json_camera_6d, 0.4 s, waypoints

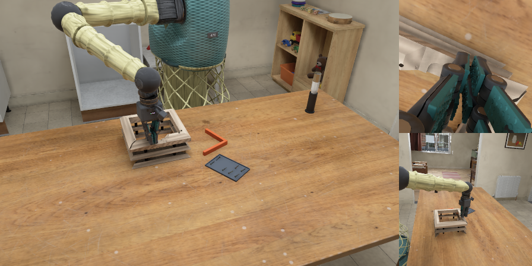R -178 16 1251, -2 84 55, -88 24 -41, 5. Base. Camera 816, 1 -84 -54
{"arm": {"position": [-0.178, 0.016, 1.251], "rotation": [0.473, 0.491, -0.731, -0.881, 0.244, -0.406], "gripper": 0.005}, "base": [0.000, 0.000, 0.000]}

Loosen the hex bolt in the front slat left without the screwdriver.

{"arm": {"position": [-0.179, 0.027, 1.258], "rotation": [0.473, 0.485, -0.736, -0.881, 0.248, -0.402], "gripper": 0.000}, "base": [0.000, 0.000, -0.001]}
